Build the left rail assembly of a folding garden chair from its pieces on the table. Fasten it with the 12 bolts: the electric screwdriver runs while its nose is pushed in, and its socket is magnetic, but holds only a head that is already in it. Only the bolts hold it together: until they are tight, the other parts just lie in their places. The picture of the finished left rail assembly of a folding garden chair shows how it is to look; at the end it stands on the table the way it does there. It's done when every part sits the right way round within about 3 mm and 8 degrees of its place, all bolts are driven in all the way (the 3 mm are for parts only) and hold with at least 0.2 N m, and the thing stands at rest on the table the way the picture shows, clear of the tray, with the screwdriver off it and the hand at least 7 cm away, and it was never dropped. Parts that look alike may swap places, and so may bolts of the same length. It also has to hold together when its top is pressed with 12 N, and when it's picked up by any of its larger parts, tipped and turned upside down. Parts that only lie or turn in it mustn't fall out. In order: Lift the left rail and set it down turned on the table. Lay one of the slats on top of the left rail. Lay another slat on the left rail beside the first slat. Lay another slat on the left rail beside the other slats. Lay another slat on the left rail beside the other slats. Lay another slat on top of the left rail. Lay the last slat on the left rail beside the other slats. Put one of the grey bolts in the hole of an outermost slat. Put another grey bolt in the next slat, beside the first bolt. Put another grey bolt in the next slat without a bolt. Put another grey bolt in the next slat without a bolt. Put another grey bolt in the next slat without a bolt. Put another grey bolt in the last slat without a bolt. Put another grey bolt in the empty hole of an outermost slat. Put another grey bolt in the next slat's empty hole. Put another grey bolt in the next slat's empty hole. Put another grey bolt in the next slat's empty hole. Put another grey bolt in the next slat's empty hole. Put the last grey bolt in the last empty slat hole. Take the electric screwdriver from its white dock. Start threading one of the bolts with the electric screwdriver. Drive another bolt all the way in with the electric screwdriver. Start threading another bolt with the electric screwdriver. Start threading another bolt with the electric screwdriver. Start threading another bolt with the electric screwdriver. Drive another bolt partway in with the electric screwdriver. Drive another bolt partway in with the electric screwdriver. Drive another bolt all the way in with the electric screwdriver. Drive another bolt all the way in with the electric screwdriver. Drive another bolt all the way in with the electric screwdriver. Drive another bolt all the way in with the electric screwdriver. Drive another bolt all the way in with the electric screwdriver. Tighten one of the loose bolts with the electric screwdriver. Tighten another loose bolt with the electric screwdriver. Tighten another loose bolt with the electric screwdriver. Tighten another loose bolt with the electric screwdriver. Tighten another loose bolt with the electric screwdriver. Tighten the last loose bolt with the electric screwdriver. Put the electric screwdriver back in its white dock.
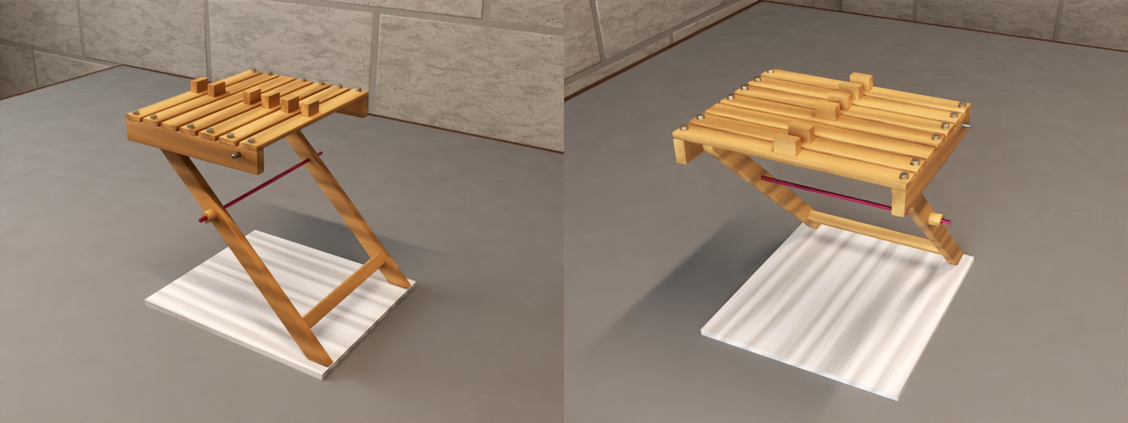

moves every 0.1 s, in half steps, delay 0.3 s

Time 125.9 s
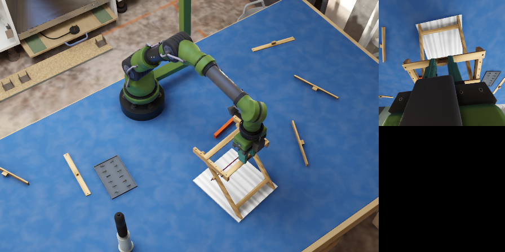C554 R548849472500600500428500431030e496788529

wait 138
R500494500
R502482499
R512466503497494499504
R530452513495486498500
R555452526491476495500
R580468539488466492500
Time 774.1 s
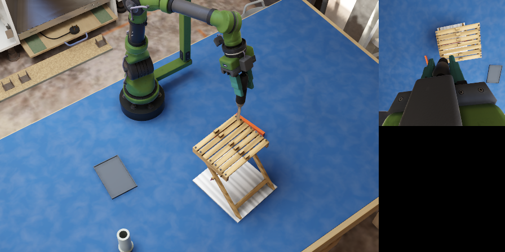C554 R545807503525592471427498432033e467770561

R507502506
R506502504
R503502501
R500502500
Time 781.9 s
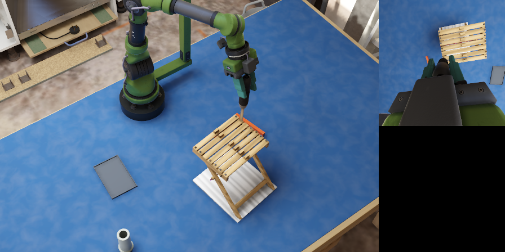C554 R548811505525592471427498432033e467770560

R466506471523500477500
R463508466526500475500
R463512466526500474500
R465514469524502474500
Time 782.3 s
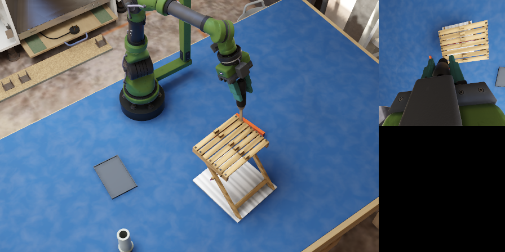C554 R544811501535591479427512432033e465769562

R466516473523502477500
R473514477518500481500
R483506486510500489500
R492498492506500498500
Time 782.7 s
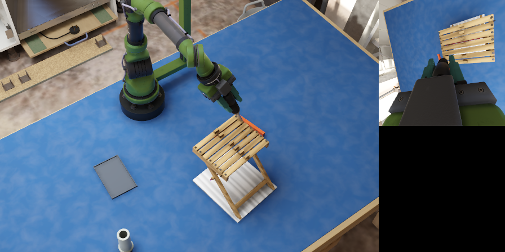C554 R536814494553585496432539438033e463769562

R498492496
R503486501498500501500
R513476505492500506500
R523470507488500512500
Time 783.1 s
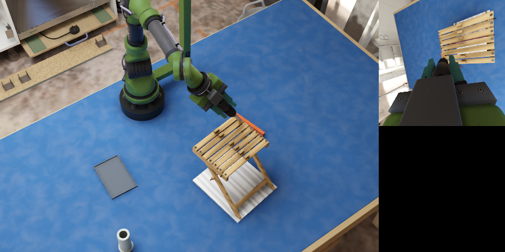C554 R533815491559581502435548441033e463769559

R533470505484500518500
R539474505481500521500
R545478504478500525500
R545482504476500526500
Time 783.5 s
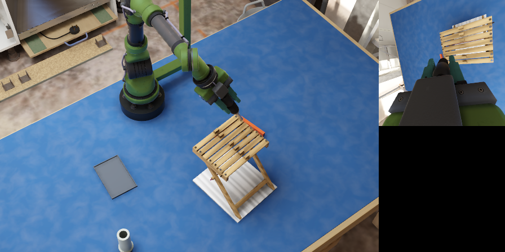C554 R536810492553585496433540438033e464769560

R545488504477500523500
R542492506478500520500
R534496507482500519500
R523498507487500515500
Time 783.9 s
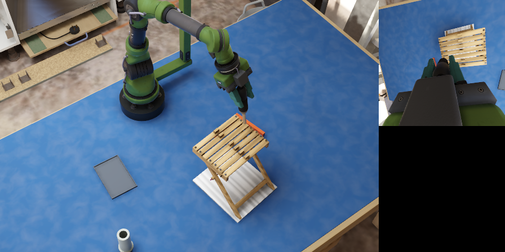C554 R546806493536591482427515433033e468770555

R512504503
R503506503
R500506500
R500502500
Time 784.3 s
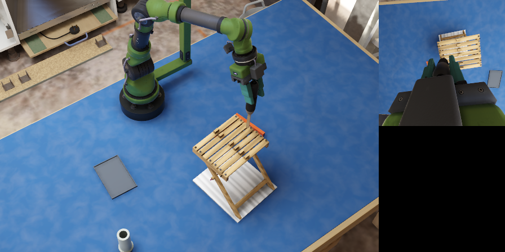C554 R552806495525592471426498432033e473772551

hold
hold
hold
hold
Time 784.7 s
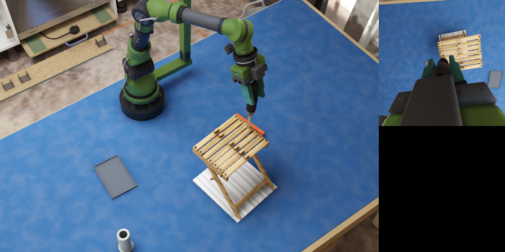C554 R552807494525592471426499432033e474772551

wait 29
R503500503
R507502506
R509502507
R509502507
R508502508
R504502505
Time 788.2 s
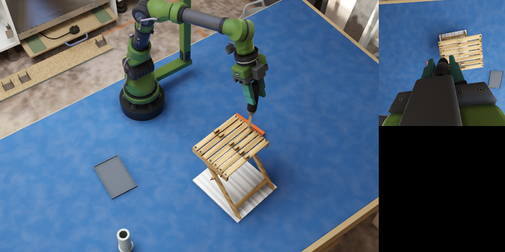C554 R553808495525592471427499432033e474772551

R503502503
R501502502
R500502500
R499502498
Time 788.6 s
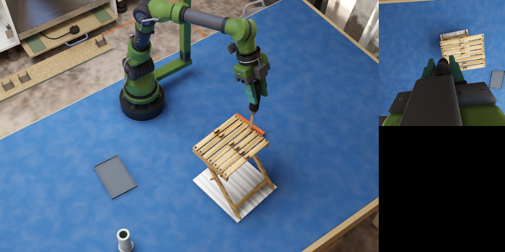C554 R555808496525592471426499432033e474772551

hold
R500502500
R500504500
R500504500
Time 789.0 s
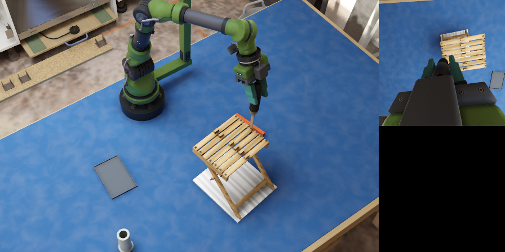C554 R555809496525592471427499432033e474772551

R499504498
R499506498
R500504500
R500506500
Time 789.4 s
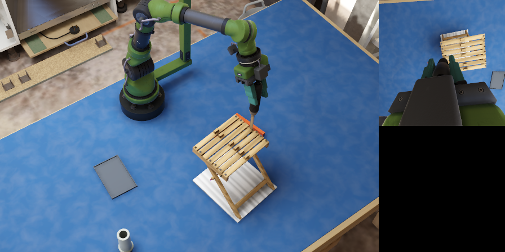C554 R555810496525592471427499432033e474772551

R500506500
R500508500
hold
R499508498
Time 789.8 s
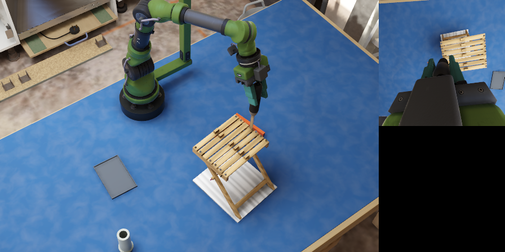C554 R555810496526592471426499432033e474772551

hold
R500508500
R500508500
hold
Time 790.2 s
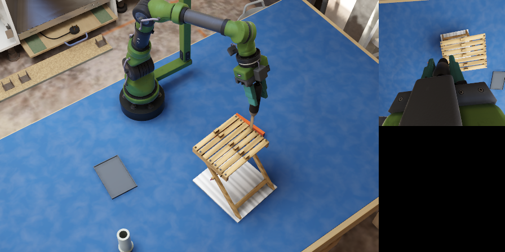C554 R555810496526592471427499432033e474772551

hold
hold
hold
hold
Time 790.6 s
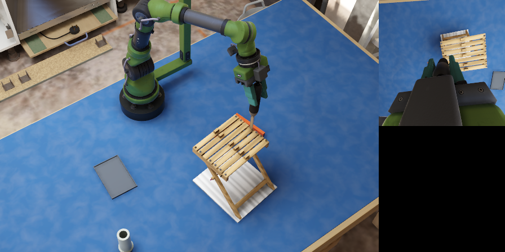C554 R555811496526592471426499432033e474772551

hold
hold
hold
hold
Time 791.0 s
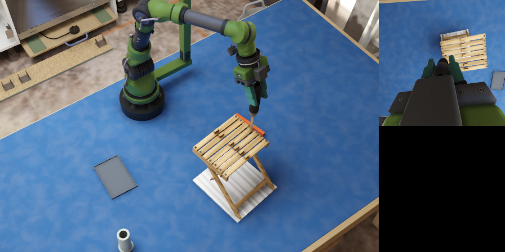C554 R555811496526592471426499432033e474772551

hold
hold
hold
hold
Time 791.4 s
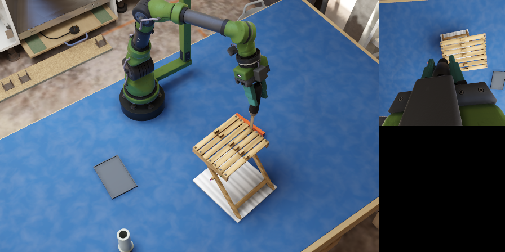C554 R555811496526592471426499432033e474772551

hold
hold
hold
R500508500
hold
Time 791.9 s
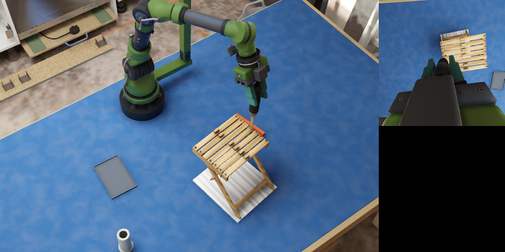C554 R555811496526592471426499432033e474772551

R499508498
R499510498
hold
hold
hold
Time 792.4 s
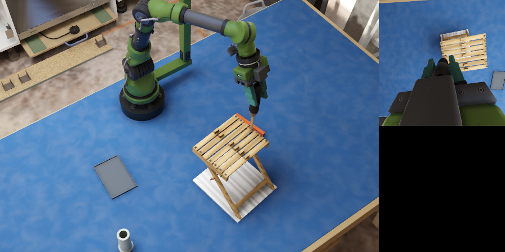C554 R555811496526592471427499432033e474772551

R500510500
hold
hold
hold
